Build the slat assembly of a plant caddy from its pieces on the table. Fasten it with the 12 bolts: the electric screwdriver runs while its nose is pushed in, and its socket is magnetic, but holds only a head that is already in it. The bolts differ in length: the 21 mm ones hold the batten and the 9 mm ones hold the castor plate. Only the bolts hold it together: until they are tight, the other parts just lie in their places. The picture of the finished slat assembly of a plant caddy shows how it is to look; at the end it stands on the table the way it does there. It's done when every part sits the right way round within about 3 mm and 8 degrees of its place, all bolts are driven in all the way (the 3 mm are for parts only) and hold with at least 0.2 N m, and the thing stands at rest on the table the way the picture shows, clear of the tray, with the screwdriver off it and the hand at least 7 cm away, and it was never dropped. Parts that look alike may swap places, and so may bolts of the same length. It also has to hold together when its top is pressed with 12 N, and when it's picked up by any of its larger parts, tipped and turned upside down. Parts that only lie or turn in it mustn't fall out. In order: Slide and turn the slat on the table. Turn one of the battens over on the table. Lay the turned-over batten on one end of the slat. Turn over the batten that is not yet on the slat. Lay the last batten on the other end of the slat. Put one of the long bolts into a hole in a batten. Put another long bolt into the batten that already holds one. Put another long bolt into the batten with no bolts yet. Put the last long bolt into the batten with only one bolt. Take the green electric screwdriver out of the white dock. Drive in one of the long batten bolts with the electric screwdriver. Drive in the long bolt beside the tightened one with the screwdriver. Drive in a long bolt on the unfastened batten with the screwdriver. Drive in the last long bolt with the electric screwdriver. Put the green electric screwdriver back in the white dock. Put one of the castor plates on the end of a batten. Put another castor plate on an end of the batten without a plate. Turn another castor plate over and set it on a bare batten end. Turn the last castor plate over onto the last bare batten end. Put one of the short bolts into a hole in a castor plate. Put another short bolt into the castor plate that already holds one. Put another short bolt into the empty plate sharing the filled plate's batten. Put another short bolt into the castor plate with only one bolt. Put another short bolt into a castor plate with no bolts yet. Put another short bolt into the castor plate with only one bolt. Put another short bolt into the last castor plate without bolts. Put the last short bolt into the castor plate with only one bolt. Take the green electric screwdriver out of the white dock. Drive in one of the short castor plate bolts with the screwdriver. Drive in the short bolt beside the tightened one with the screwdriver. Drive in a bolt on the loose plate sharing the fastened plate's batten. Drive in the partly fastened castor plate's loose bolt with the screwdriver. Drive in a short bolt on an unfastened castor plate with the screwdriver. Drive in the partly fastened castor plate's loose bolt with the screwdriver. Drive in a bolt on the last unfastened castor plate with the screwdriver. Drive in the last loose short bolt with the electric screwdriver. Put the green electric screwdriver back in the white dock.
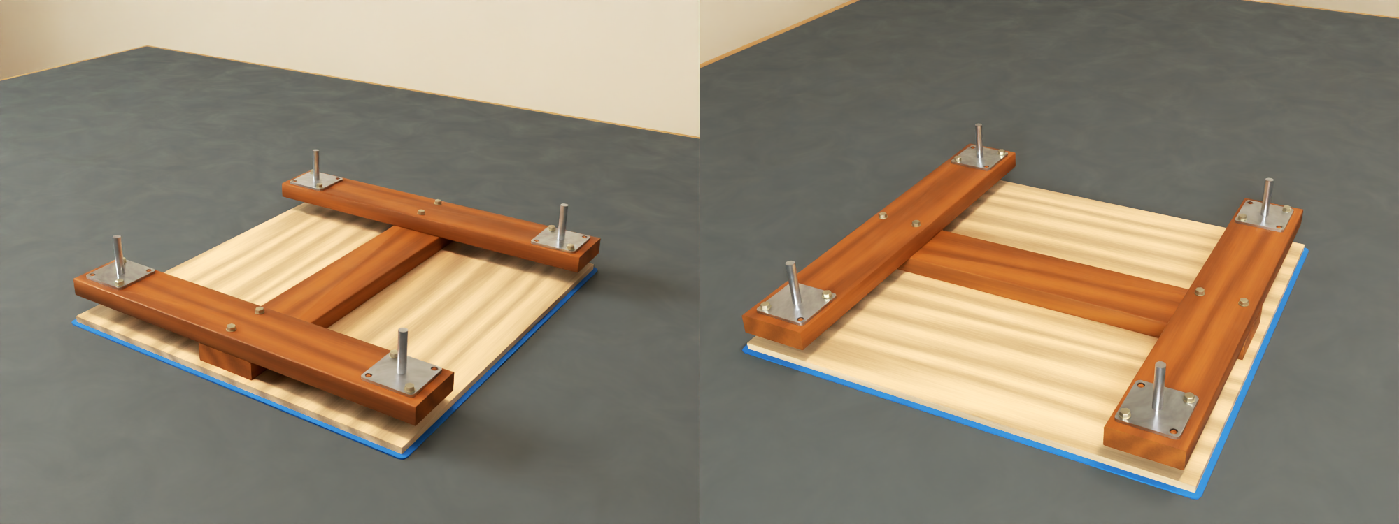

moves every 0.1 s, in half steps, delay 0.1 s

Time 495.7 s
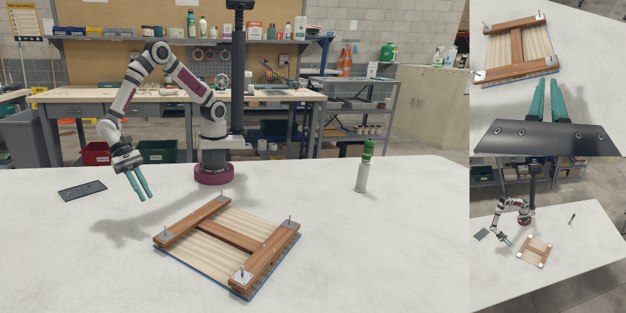C521 R437605431553571454424515436011

R416508579523502522500
R414514577523500524500
R414516575523500524500
R413518573525500523500
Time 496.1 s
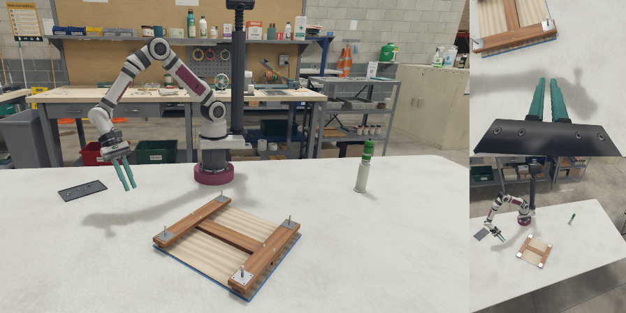C521 R417607450538586467421512440011

R410522570525500523500
R408524570525500523500
R413522571525502521500
R417522571525502521500
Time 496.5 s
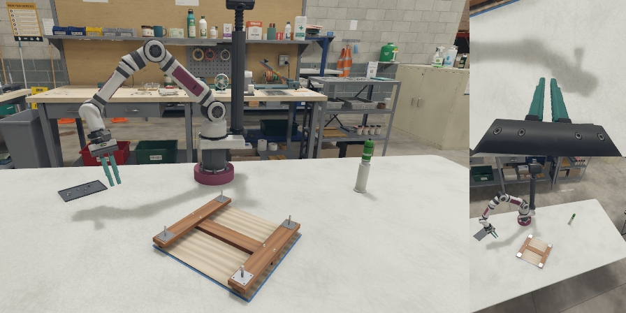C521 R401611463526595481419510442011

R417522571525502521500
R419522574524504519500
R422524578524504517500
R428526574522504516500
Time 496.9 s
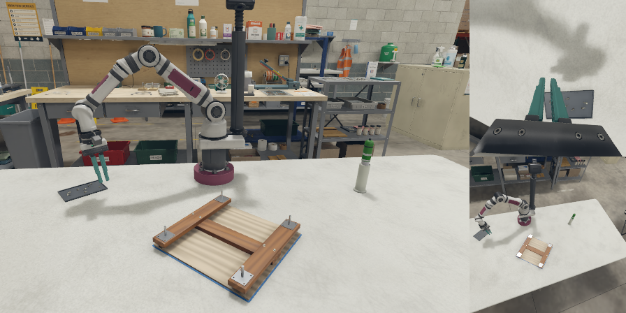C521 R382617481512599499416509446011

R441528568519504514500
R456528552515504511500
R470528535510502508500
R484526520507500505500
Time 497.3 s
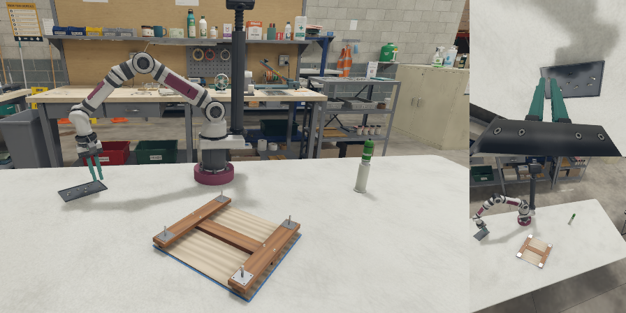C521 R372622492506600508414509449011

R493520508
R498512500
R500506500500500502500
hold
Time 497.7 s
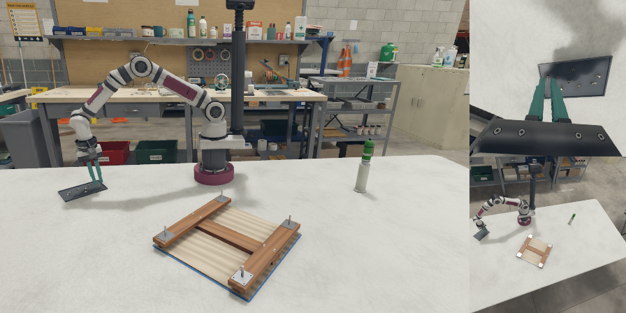C521 R371626494504599510414509449011

hold
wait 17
R502500498
R503504495
R506508491
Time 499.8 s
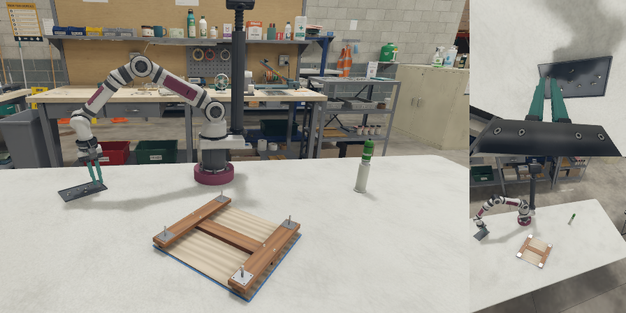C521 R371626493504599510414509449011

R508510490
R507510492
R504512497
R500510500
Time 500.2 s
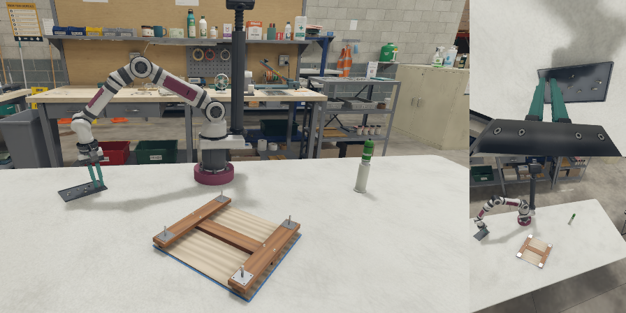C521 R373629492504599510414509449011

R500508500
hold
hold
R500500500500500500489
hold
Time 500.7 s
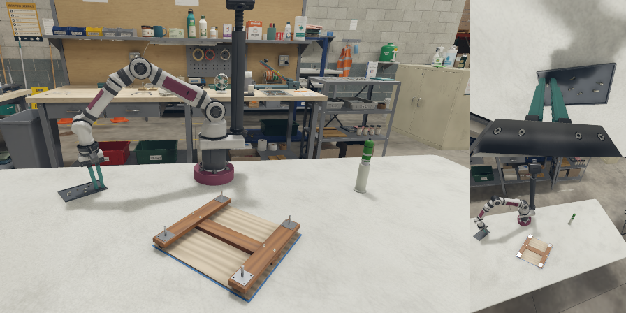C521 R373630492504599510414509449010

hold
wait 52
R500498500
R500492500
R500484500
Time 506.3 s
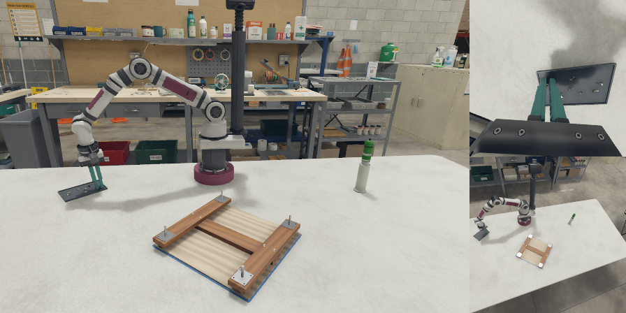C521 R373630492504599510414509449006

R502476498
R506470489496502501500
R514468477494504501500
R525468462488508502500
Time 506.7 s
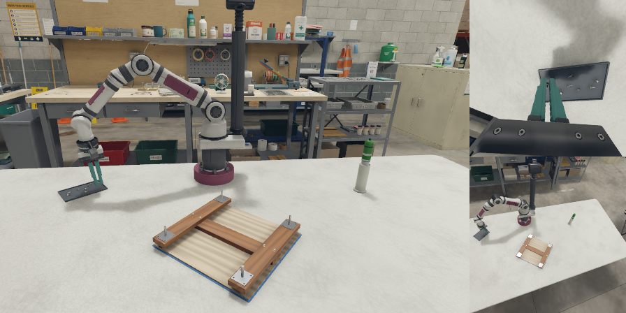C521 R373625491503600509414507450006

R538472447483512506500
R554482434479516506500
R568488426477520507500
R574488425475522507500
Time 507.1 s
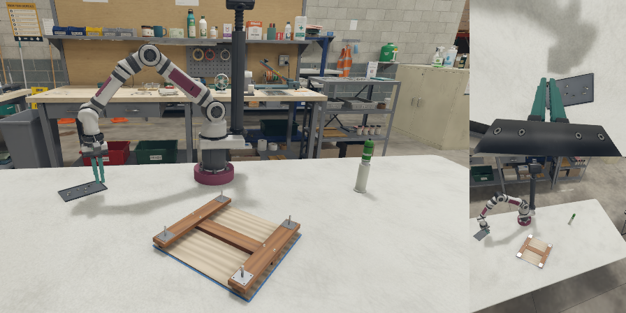C521 R381619480499600498410498457006

R577488429475524505500
R578486433477524505500
R580486434479524506500
R580488434479524508500
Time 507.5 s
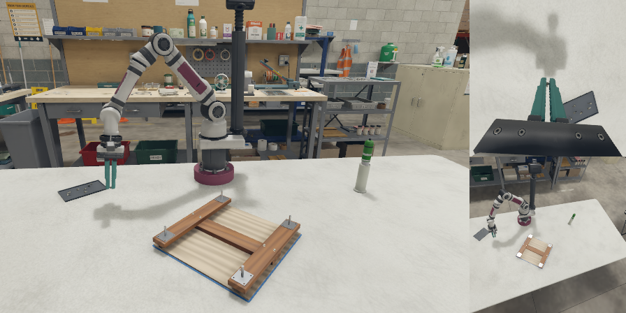C521 R398616464491598482404486474006

R579488437482522510500
R581488436482520512500
R582490434482518514500
R578488435483516516500
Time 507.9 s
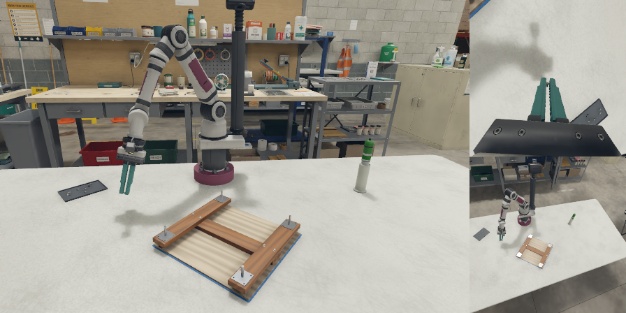C521 R417614449476593470404474496006

R574484435483514516500
R572484434483510516500
R574488432483508518500
R571490430481508518500
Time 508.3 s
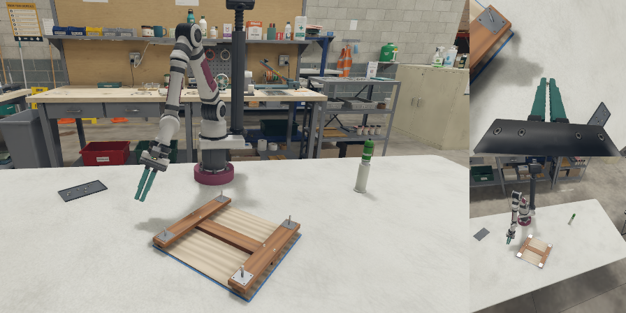C521 R431612438463586464407463508006

R570490426479508519500
R570490424477506519500
R570492424477506517500
R568492425475508516500
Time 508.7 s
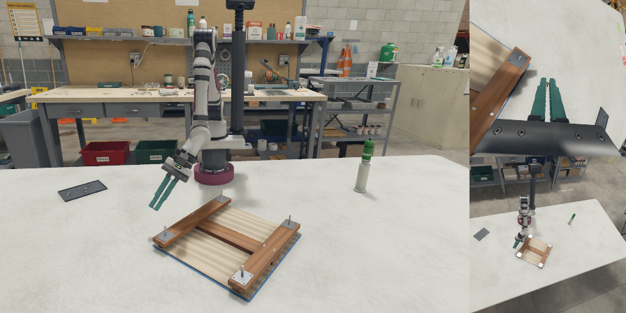C521 R448610421447572455416451521006

R571492428474508514500
R575494429472508512500
R577494429469510510500
R577494431469512507500
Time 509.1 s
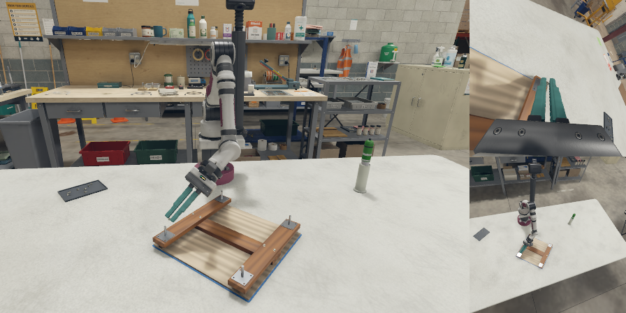C521 R461608407438559448422448535006

R580494434468512503500
R579494439467512501500
R578496443467512499500
R580498444466512495500
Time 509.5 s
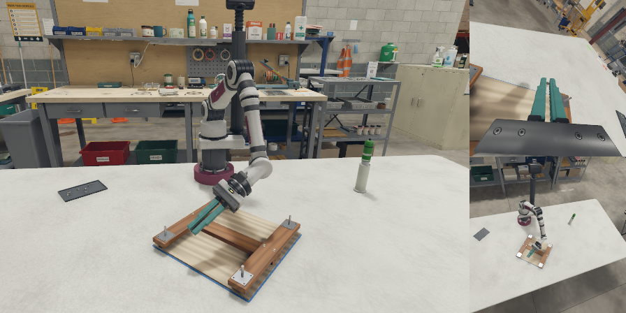C521 R478607393430544444429455554006

R583498446466512493500
R580500451467512490500
R575502456469510486500
R572504463468510484500
